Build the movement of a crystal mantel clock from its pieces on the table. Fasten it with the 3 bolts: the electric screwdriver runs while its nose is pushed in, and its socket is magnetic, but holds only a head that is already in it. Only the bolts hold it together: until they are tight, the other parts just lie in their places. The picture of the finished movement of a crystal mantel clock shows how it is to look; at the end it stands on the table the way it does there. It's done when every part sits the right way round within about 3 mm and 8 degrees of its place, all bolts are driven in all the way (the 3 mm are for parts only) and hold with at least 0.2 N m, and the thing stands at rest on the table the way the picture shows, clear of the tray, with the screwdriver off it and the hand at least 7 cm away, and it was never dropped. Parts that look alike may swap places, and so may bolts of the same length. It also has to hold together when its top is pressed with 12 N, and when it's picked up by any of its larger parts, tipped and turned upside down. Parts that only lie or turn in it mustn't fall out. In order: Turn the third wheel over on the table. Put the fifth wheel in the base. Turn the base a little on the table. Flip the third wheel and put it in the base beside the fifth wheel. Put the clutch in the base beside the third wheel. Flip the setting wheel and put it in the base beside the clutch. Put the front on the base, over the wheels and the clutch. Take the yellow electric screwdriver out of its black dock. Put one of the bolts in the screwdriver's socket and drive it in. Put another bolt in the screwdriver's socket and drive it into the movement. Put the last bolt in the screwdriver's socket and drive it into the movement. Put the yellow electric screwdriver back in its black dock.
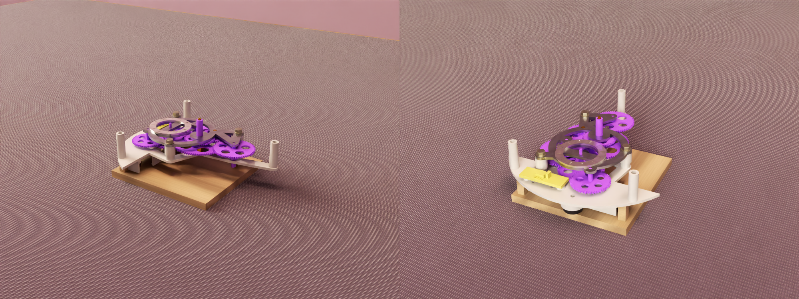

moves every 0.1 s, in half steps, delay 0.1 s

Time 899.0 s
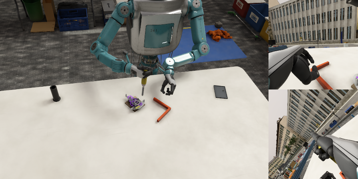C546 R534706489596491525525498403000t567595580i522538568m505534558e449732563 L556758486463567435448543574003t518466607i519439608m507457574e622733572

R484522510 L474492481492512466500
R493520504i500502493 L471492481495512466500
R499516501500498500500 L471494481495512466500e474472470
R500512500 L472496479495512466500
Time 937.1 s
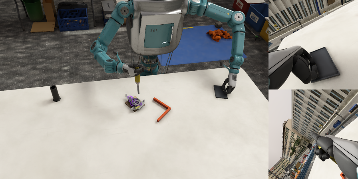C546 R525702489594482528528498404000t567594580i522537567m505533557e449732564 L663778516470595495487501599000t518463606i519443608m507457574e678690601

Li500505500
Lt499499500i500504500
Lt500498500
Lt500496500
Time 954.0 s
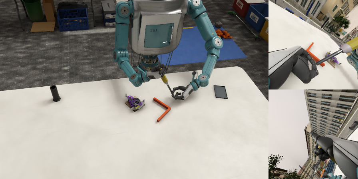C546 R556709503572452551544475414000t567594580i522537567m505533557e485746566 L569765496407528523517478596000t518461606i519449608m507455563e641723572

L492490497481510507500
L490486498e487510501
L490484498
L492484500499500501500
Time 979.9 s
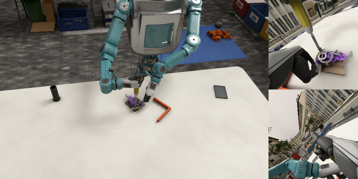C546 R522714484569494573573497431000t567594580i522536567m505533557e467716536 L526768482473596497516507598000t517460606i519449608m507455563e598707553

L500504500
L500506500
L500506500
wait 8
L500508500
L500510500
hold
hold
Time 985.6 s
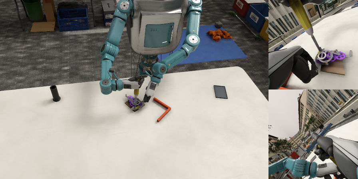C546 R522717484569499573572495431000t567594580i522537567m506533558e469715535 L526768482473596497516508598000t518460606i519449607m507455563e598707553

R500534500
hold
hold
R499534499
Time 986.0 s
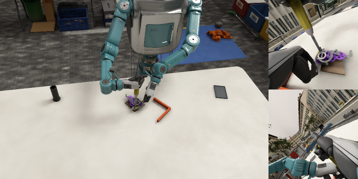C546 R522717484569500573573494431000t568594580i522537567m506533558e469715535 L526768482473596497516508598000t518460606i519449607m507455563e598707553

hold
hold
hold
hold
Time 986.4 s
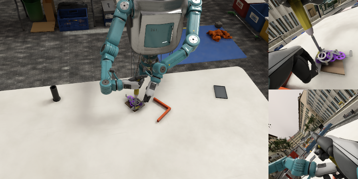C546 R522717484569500573572494431000t568594580i522537567m506533558e469715535 L526768482473596497516508598000t518460606i519449607m507455563e598707553

R499534501
hold
R499534499
hold
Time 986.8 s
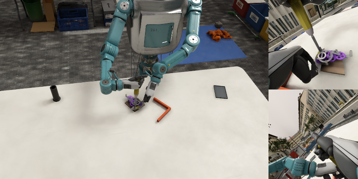C546 R522718484569500573572494431000t568594580i522537567m506533558e469715535 L526768482473596497516508598000t518460606i519449607m507455563e598707553

hold
hold
R500534500
hold
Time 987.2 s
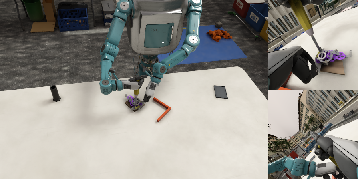C546 R522718484569500573572494431000t568594580i522537567m506533558e469715535 L526768482473596497516508598000t518460606i519449607m507455563e598707553

hold
R499534501
hold
R499534499
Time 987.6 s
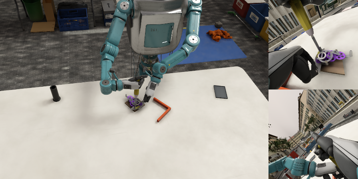C546 R522718484569500573572494431000t568594580i522537567m506533558e469715535 L526768482473596497516508598000t518460606i519449607m507455563e598707553

R499534499
hold
Ri500503493
hold
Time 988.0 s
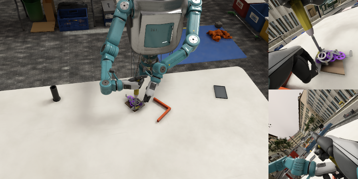C546 R522718484569500573573494431000t568594580i522536567m506533558e469715535 L526768482473596497516508598000t518460606i519449607m507455563e598707553

hold
hold
Re558530503
R499532501
R500518506513500493500
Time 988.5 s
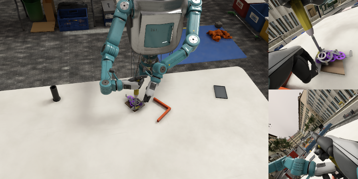C546 R522718484569501573572494431000t568594580i522536567m506533558e474718535 L526768482473596497516508598000t517460606i519449607m507455563e598707553

R500508511507498496500
R497508520500498494500
R496510528492500494500
R496516540483500494500
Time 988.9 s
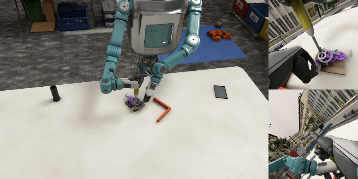C546 R522718487569502573573492432000t568594580i522536566m505533558e474724540 L526768482473596497516508598000t518460605i519450607m507455563e598707553

R495520547478500494500
R496524548476498495500
R497526547477498497500
R498524538480498497500
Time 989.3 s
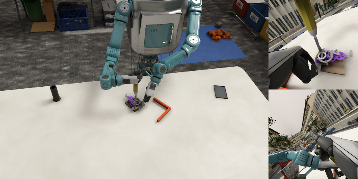C546 R521721497569514571572478435000t568594580i522536566m505533558e472732548 L526768482473596497516508598000t518460605i519450607m507455563e598707553

R498520530485500495500
R500512517
R501504507
R500500503501498499500
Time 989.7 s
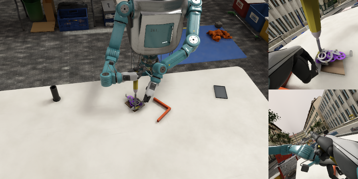C546 R520723502569520569572470437000t568594580i522536566m505533557e472736552 L526768482473596497516508598000t518460605i519450607m507455563e598707553

R500496503
hold
R500498500
hold
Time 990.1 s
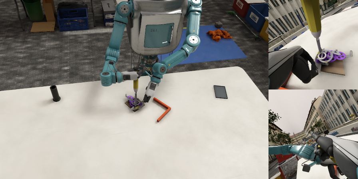C546 R520723503569519570572470437000t567594580i522536566m505533557e472736553 L526768482473596497516508598000t518460605i519450607m507455563e598707553

hold
hold
hold
hold
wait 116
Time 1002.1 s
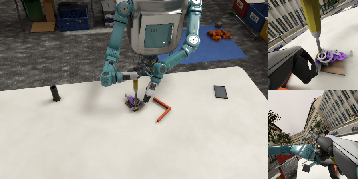C546 R520723503569519570572470437000t567594580i522536566m505533557e472736552 L526768482473596497516508598000t518460605i519450607m507455563e598707553

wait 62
R500496497501500501500
R500480492507500502500
R500460486513500502500
R501448477518502502500 L500506500
R502444468521502502500 L499504501
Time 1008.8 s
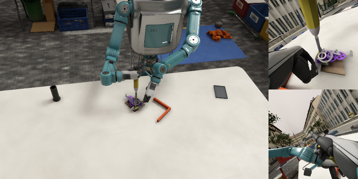C546 R521717501569514571572475436000t567594580i522536566m505533557e472733550 L526768482473596497516508598000t518460605i519450607m507455563e598707553

R504448460523500501500 L499502501
R504454460521500502500 L499498501
R502468470516500502500 L500490500
R501480480510500502500 L500480500e507484493
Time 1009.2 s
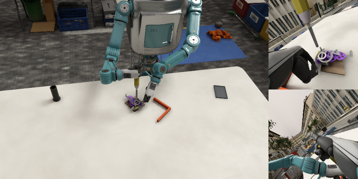C546 R521706493569503573572487432000t567594580i522536566m505533557e473727542 L526768482473596497516507598000t517460606i519450607m507455563e598707553

R502492490 L500472500t500499499i500500499m500500502
L497468500t500503500i499494500m500502505
R500500500 L497472500t500506501i499491501m500501511
L499480501
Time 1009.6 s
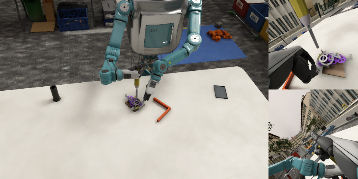C546 R522704491569501573572489432000t567594580i522536566m505533557e473725541 L525762482473596497516507598000t517461606i519446607m507456567e600704551

L500488500t500504500i499496500
hold
hold
hold
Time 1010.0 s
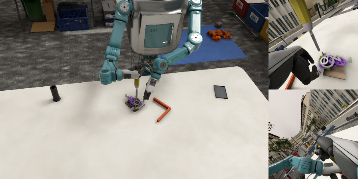C546 R521704491569501573572489432000t567594580i522536566m505533557e473726541 L525760482473596497516507598003t517466606i518440608m507456574e600703551

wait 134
L503500503t500502500i500497500
L520494509t500505501i499495500
L543488517500502497500t500504500
L569480526500504497500
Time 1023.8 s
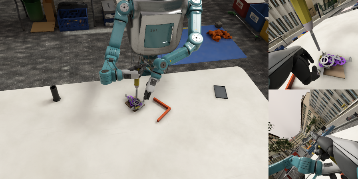C546 R521705491569501573572489432000t567594580i522536566m505533557e473726541 L528759484474596497516507598008t517469606i518437608m507456574e606703551

L588476535500506494500e606484504
L597474538500506494500
L595476536500506494500
L597480535502506493500e596474522
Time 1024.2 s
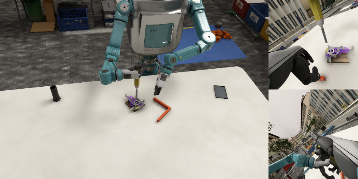C546 R521704491569501573572489432000t567594580i522536566m505533557e473725541 L547754491477597497520508598010t517470606i517435608m507456574e629700553

L598482536502508490500
L598482539502508490500
L597480541500508492500
L595480539500508492500e581466544
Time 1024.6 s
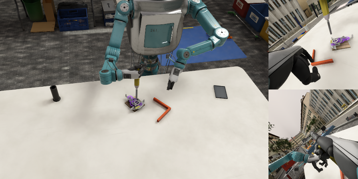C546 R521705491569501573572489432000t567594580i522536566m505533557e473726541 L567750499483598498525506597010t517470606i517435608m507456574e648695561

L594482538502508490500
L594482535502508490500
L594482535502508490500
L595484536503508492500
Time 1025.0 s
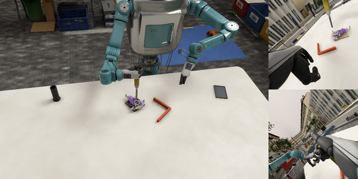C546 R521705491569501573572489432000t567594580i522536566m505533557e473726541 L588746507489599499531505595010t517470606i517435608m507456574e663688573

L594484538502508493500e556468568
L595484536502508493500
L595482536502508493500
L590484533502506493500
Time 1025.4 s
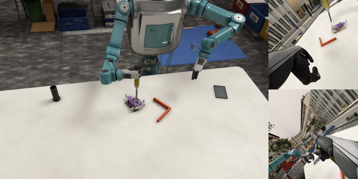C546 R521704491569501573572489432000t567594580i522536566m505533557e473726541 L608743515495600500537502593010t517470606i517435608m507456574e674683588

L580488532502504493500
L563490526
L546492517501502499500
L532494511501502499500
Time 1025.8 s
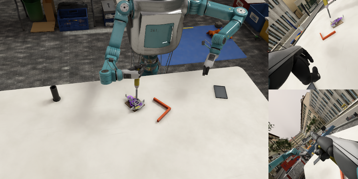C546 R521704491569501573572489432000t567594580i522536566m505533557e473726541 L623740521498600500540501592010t517470606i517435608m507456574e679681600

L524496508
L518498508
L513498505
L507498502
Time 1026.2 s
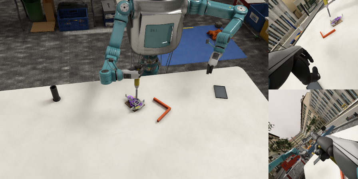C546 R521704491569501573572489432000t567594580i522536566m505533557e473726541 L628739523498600501540500591010t517470606i517435608m507456574e680680604

hold
hold
hold
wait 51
B500497500
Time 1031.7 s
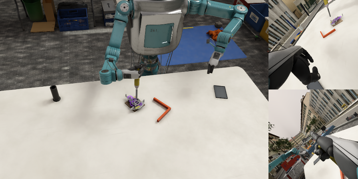C546 R521704491569501573572489432000t567594580i522536566m505533557e473726541 L629739523498600501540500592010t517470606i517435608m507456574e680680604

B500487499
B499473499
L494498500500500497500 B499459498
B499449497
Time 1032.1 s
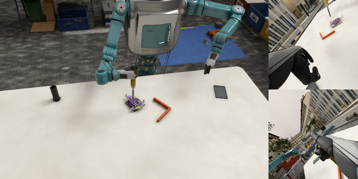C546 R511704489569501573572489432000t567594580i522536566m505533557e462726540 L618739521499600501541500591010t517470606i517435608m507456574e669680601

B498446497
B498449498
L501500501 B499458498
B499471498
